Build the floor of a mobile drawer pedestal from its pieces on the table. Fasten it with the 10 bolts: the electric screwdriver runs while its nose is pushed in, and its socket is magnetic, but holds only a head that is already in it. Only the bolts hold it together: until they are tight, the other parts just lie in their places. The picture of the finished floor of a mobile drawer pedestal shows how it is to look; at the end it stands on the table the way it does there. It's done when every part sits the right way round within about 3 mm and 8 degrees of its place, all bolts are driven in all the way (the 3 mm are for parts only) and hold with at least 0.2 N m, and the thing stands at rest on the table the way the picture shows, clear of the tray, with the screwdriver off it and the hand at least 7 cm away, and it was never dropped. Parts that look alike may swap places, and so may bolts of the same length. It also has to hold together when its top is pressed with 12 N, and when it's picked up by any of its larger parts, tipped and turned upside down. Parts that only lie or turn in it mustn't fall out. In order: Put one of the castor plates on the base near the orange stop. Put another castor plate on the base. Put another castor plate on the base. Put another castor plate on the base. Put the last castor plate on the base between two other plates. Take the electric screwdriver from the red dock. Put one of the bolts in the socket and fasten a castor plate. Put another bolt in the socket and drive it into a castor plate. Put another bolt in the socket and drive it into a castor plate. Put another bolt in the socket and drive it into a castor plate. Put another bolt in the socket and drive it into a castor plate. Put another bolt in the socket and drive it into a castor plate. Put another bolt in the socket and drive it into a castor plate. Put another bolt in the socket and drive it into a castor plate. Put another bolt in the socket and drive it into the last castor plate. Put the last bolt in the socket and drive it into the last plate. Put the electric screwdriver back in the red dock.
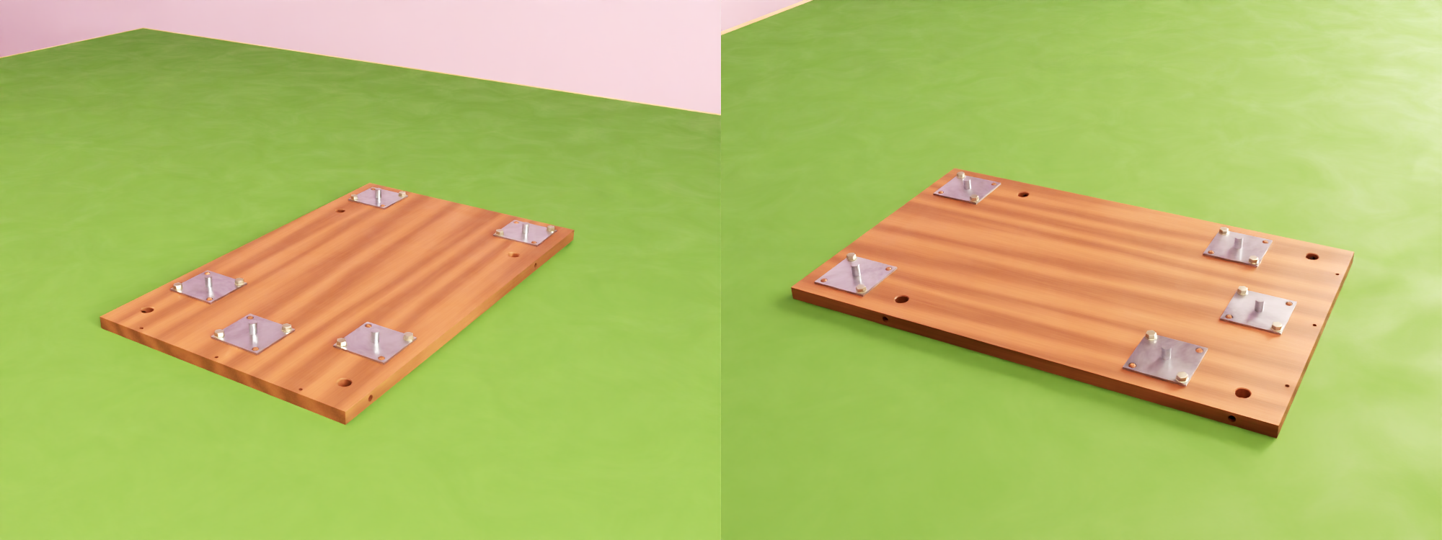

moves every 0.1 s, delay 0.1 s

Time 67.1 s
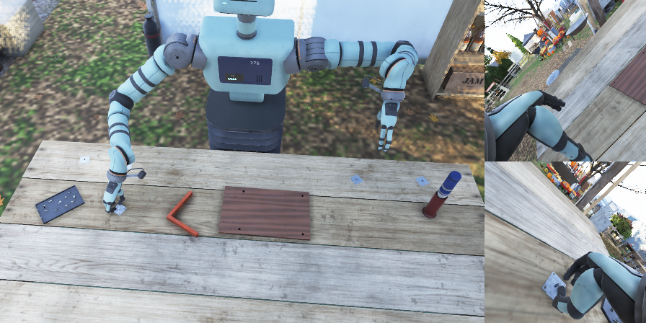C551 R390784429499600495448496415006t514527591i515553592m505537562e383740521 L602710443501600501510499599080t513510603i518411604m503411605e637694528

R500505501
R500504501
R500502501
hold
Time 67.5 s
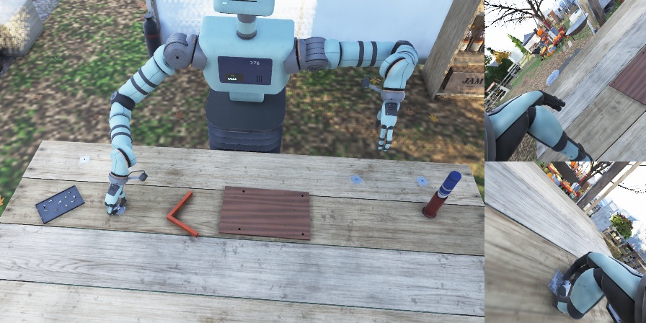C551 R391786429499600495448496415006t514527591i515553592m505537562e384741521 L602710443501600501510499599080t513510603i518411604m503411605e637694528

hold
hold
hold
hold
R500499501
hold
hold
R500499501
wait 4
R500499501
R500500501
hold
hold
Rt501500500
hold
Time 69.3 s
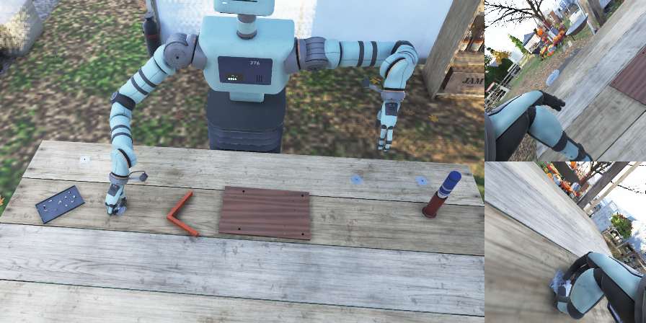C551 R391787429499600495447495415006t515527591i515552591m505537562e384741521 L602710443501600501510499599080t513510603i518411604m503411605e637694528

Ri499500500
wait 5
R499499501t500499500
hold
Ri500500501
hold
R499500501
Ri499500501
Rt500501500
hold
Ri499501501
hold
hold
hold
hold
Ri499502501
Rt500504500i501495500
hold
Rt500504500
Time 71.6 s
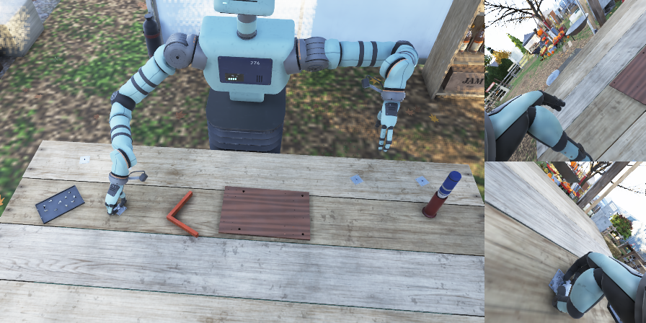C551 R390787429499600495448495415003t515528591i515550591m505537562e384741521 L603710443501600501510499599080t513510603i518411604m503411605e637694528

Rt500503500i500502500
R500500501t500503500
hold
Rt500498500i499501501
Rt500499499i500498500m500500499
Rm500500498
hold
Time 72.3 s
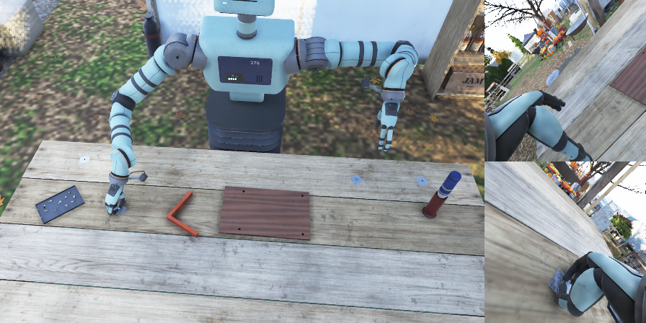C551 R390787429499600495447495415000t515531590i516549591m505537562e384741521 L602710443501600501510499599080t513510603i518411604m503411605e637693528

hold
Rt500500501i500501501m500500501
Rt500499501
Ri499501501m500500502
hold
Ri499501501
Rt500498500
Rt500504500i500497501
Ri500496501
hold
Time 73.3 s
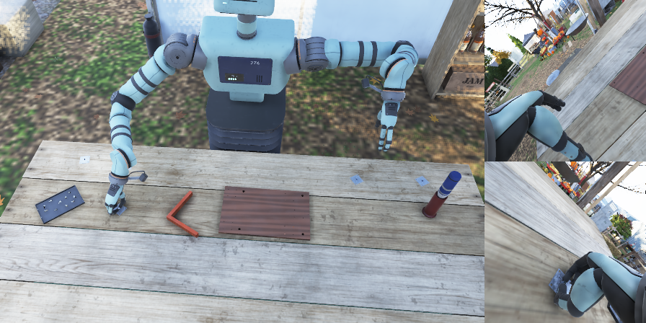C551 R390787429499600495447495415000t515532590i515547591m505537562e384741521 L602710443501600501510499599080t513510603i518411604m503411605e637694528

Rt500500499i500500499
Ri500500499m500500499
Rm500500498
Rm500500497
hold
R500498501
